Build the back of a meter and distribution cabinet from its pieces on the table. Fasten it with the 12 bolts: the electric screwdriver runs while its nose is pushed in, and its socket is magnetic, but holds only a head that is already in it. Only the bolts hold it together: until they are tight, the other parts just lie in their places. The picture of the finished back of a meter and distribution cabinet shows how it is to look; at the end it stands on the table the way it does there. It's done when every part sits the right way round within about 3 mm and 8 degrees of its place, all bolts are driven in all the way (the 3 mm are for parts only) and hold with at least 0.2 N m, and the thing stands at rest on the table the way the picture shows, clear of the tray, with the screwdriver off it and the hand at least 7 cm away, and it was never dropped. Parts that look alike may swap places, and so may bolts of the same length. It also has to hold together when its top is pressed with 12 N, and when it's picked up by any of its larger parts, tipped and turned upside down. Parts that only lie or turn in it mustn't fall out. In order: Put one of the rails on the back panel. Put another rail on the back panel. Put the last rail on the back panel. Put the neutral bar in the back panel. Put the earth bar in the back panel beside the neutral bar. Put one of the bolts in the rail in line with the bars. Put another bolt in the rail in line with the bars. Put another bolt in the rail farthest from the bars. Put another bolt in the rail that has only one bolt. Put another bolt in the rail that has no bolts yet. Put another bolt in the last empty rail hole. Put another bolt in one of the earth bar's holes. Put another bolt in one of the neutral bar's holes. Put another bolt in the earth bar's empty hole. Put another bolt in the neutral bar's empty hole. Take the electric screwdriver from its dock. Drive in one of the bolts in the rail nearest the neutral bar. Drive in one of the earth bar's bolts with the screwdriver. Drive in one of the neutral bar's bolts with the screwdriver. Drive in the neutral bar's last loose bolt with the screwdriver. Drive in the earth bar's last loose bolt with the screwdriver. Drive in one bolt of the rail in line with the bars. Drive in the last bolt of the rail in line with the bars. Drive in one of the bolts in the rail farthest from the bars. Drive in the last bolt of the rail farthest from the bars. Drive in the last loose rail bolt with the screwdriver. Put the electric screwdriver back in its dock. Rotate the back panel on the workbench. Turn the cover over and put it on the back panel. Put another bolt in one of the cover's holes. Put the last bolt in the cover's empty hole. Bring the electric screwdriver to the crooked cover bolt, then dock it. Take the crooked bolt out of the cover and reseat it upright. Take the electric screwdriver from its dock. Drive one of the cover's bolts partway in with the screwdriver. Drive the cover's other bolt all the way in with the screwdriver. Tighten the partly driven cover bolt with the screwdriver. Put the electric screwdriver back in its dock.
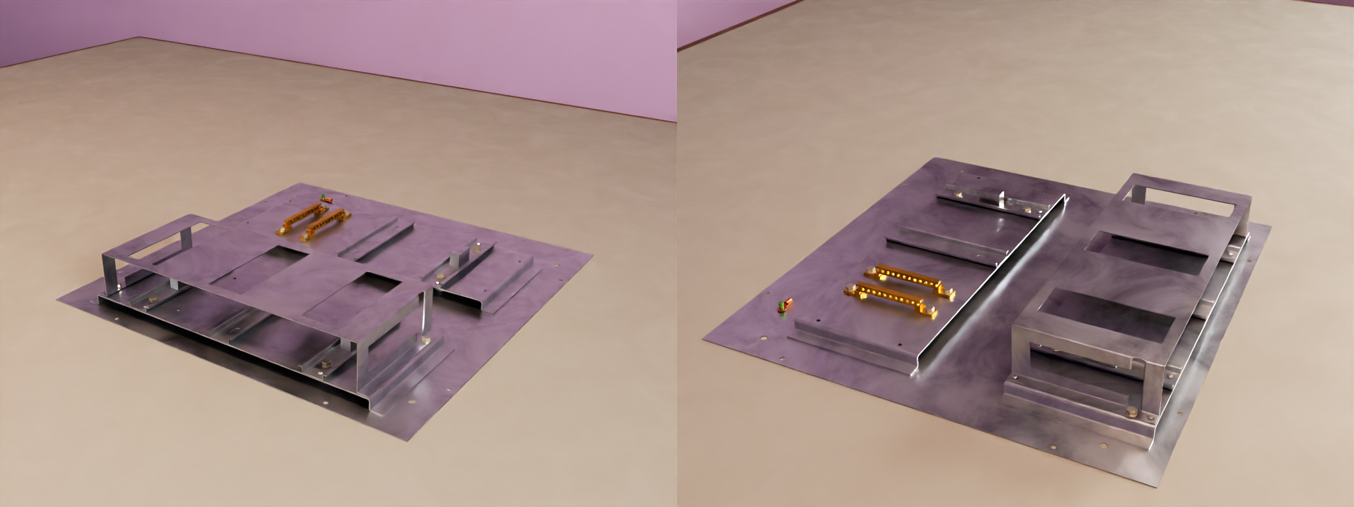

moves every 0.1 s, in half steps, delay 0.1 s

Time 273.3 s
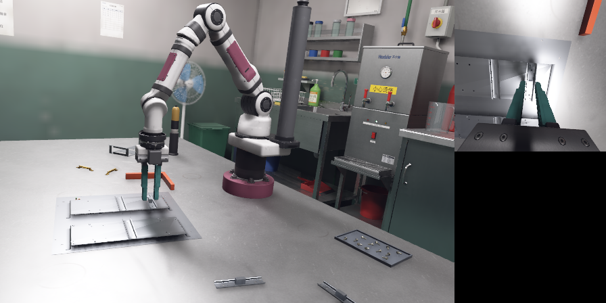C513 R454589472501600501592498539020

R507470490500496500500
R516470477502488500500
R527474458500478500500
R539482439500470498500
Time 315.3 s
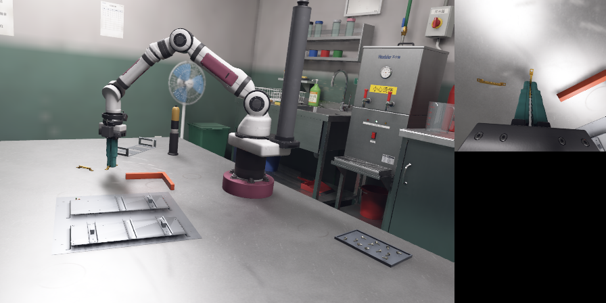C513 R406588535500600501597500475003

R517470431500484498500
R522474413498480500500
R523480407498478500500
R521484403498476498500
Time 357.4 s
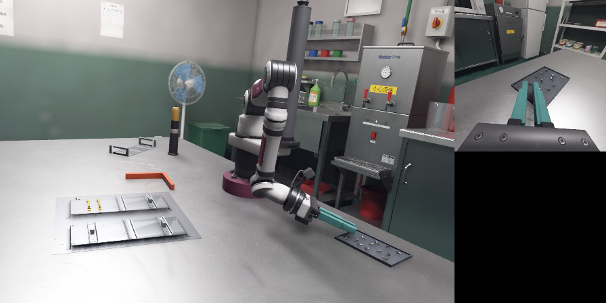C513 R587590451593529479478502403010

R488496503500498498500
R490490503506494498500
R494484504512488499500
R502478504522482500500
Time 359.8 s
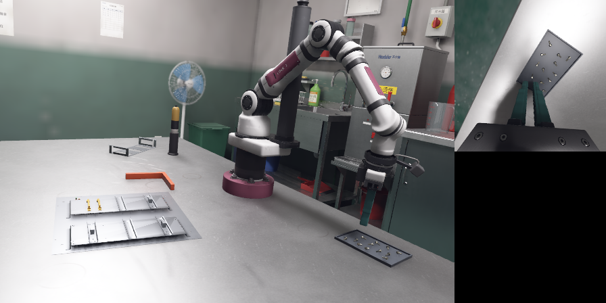C513 R590583451501600508452507412010

R504514496488506501500
R500510498
R500506500
hold
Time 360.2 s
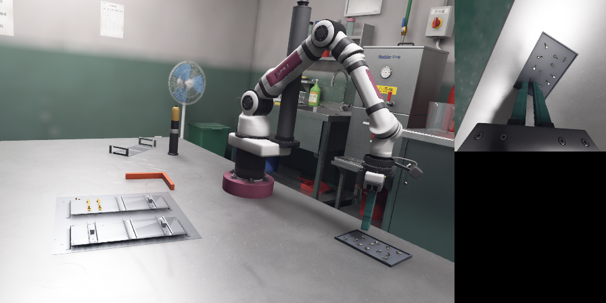C513 R591586450500600500449500414010

hold
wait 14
R500502500
R500506500500498500500
R498512500500496500500
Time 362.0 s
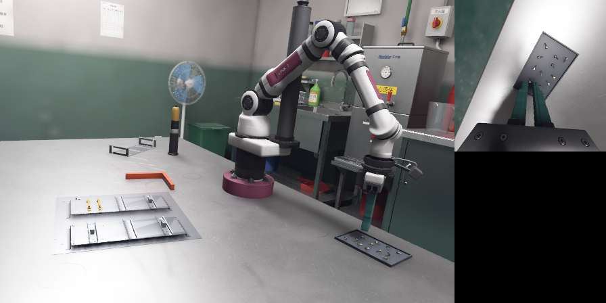C513 R591587450500600500449500414010

R498518500500494500500
R500522502500492500500
R500522500498492500500
R498518500
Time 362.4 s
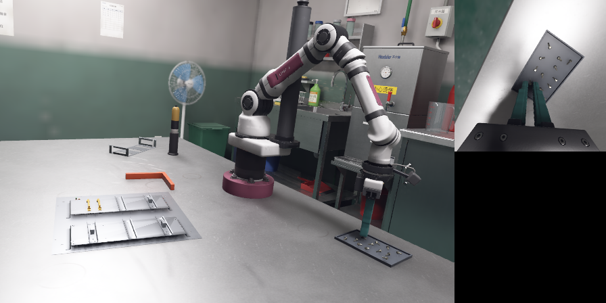C513 R591591450500600500454500411010

R500512500500498500500
R500508500
hold
R500502500
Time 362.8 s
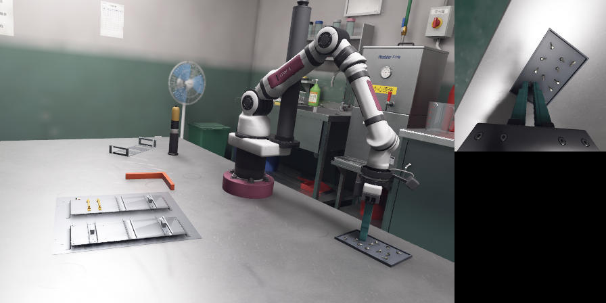C513 R591593450500600499455500411010

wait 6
R500502500500500500497
R500502500500500500505
hold
R500502500500500500505
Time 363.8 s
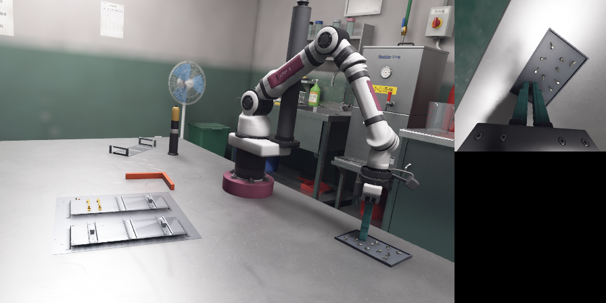C513 R591593450500600499455499411007

R500502500500500500505
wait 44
R500498500
R500492500
R500484500
R496476500
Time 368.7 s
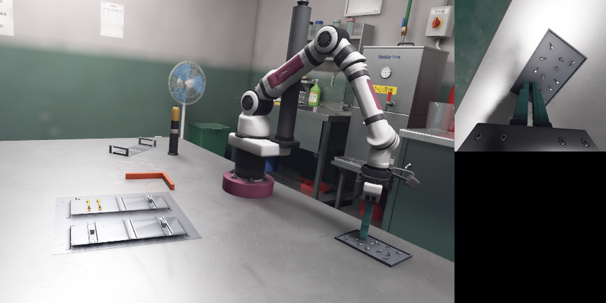C513 R591592450500600499455499411006

R480472495500498500500
R463472487500494500500
R443476482500492500500
R428480477500490502500
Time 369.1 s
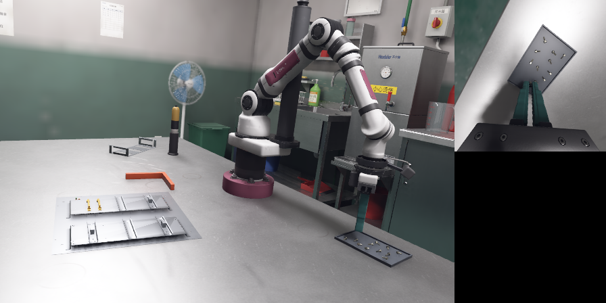C513 R585586448501600499457500409006

R418484470500488502500
R412490465500486502500
R410494463500486504500
R409498461500486504500
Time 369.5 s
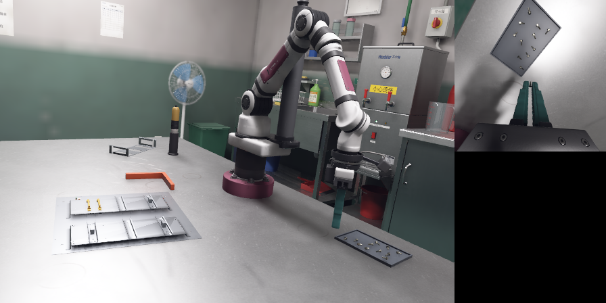C513 R567583441502600499466500406006

R404504463500486502500
R400510465500486502500
R402516467500486504500
R406520469498486504500
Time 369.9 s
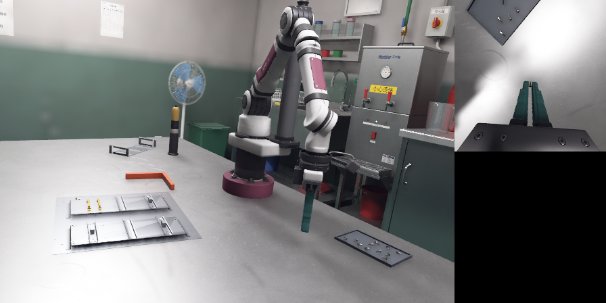C513 R546584434502600500476501403006

R416524474498488504500
R428528477500490504500
R449530482500492502500
R469528488
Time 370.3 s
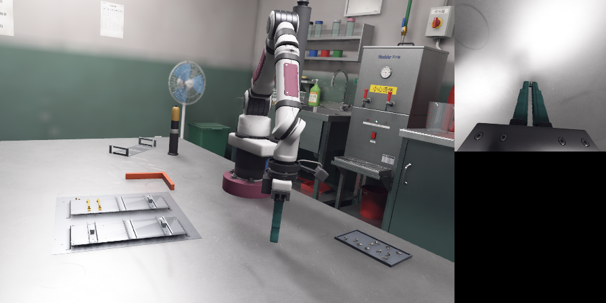C513 R530590428501600500484500401006

R485522491498498502500
R496514494
R500508498
R500504500
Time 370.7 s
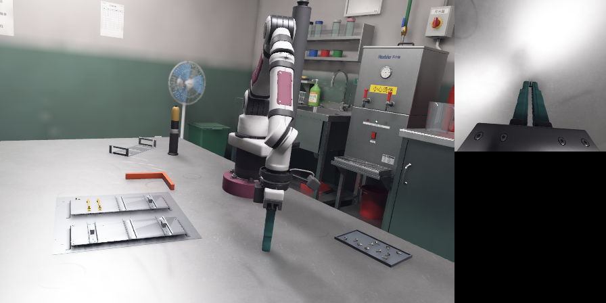C513 R527594426501600500486500401006

R500502500
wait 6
R500502500500500500515
R500502500500500500506
hold
hold
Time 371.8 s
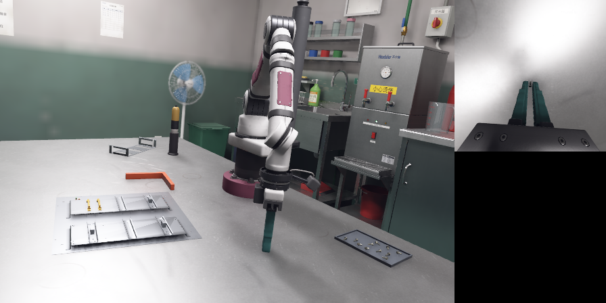C513 R527594426500600499486499401016

R500502500500500500495
hold
hold
R500502500500500500497
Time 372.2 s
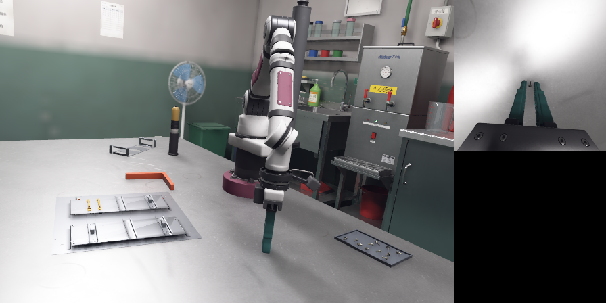C513 R527594426500600499486499401015

hold
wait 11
R500500500
R500498500
R500492500
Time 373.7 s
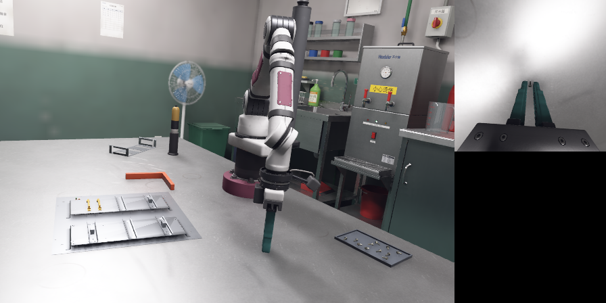C513 R527594426500600499486499401012

R500486500500500498500
R500484502500500494500
R498482502499500488500
R496482502498500478500
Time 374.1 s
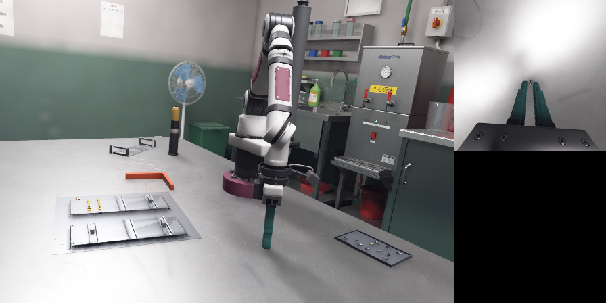C513 R527592426502600499486500401012

R496482502498500470500
R494482502497500464500
R492484503495500458503
R492488503494500451500
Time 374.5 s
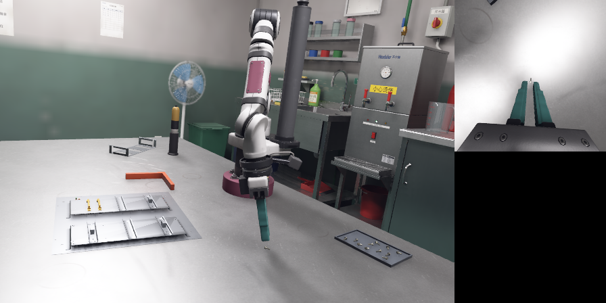C513 R526588427524597497486500401012

R492490501494500445500
R490494501494498441495
R488498499493498437500
R486506499491500437500
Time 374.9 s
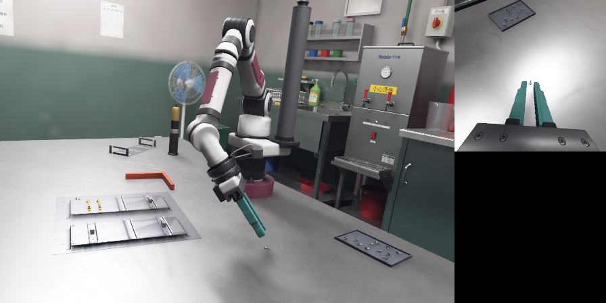C513 R524586427565576492486502401010

R486512501491500437500
R490516501492500445500
R496518502495500456500
R500514504496500470500
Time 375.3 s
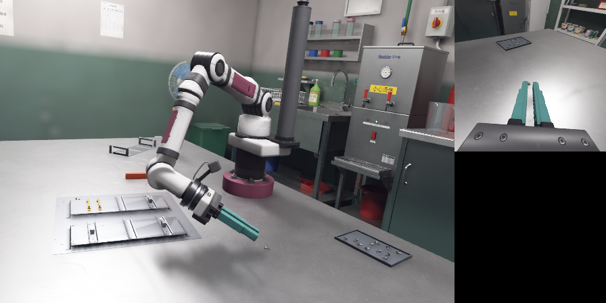C513 R522588426591541488486501401010

R504510504497500484500
R506508502500500494500
R506506500
hold
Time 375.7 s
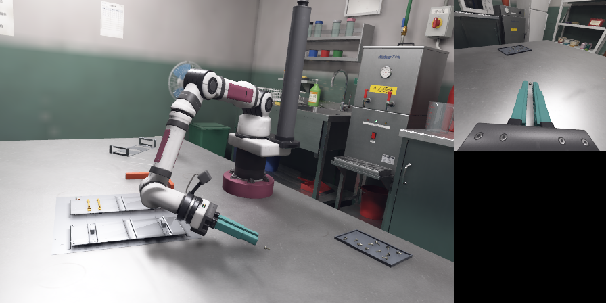C513 R523591427595530488487502401010

hold
hold
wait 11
R504502498
R508504499
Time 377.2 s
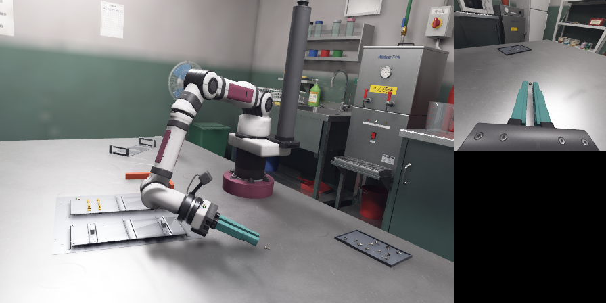C513 R523591427595530488487502401010

R512506499
R514508497
R516510497
R514508497498502500500
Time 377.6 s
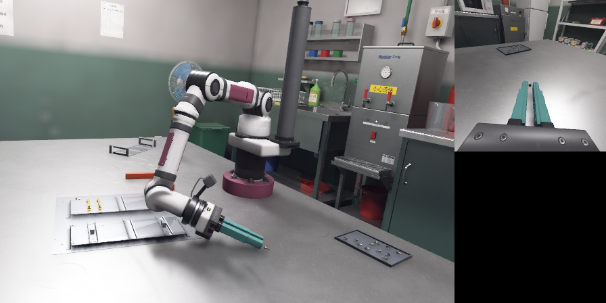C513 R526592426595530488487502401010

R510506499
R506504498500500500500
R504502500
hold
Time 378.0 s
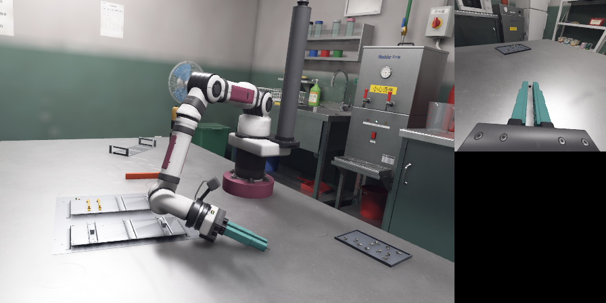C513 R528594426595530487486502401010

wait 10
R502500500
hold
hold
hold
hold
hold
hold
hold
hold
hold
R500500500500500500490
hold
hold
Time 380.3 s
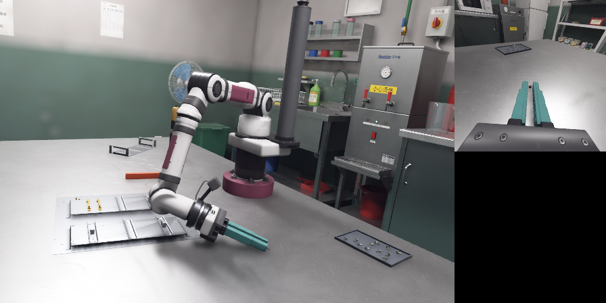C513 R529594426595530487486502401010

hold
hold
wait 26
R500496500
R500492500
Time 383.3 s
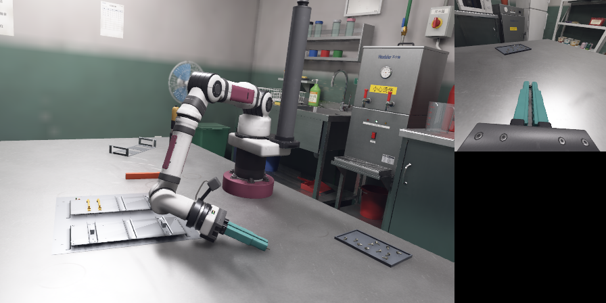C513 R529593426595530487486502401005

R498486502
R496478502
R488472501494496502500
R478472502486492505500
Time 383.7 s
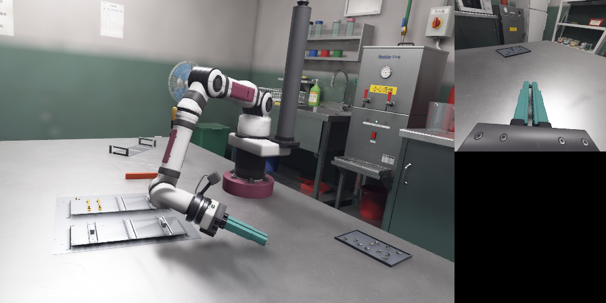C513 R528590426594530487486502401005

R466474501473486512500
R456478503461478517500
R446482504452470521500
R436484503448466524500
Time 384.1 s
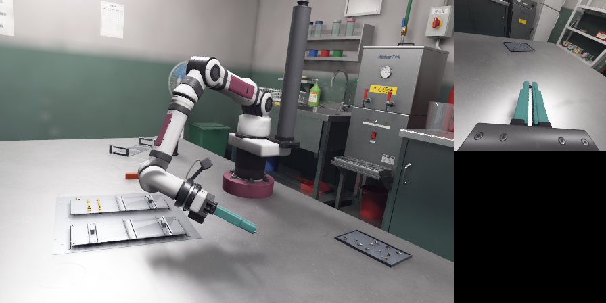C513 R519584427592537491500476403005

R432486501446464526500
R434488501448462524500
R434490501450460524500
R432492503450460524500
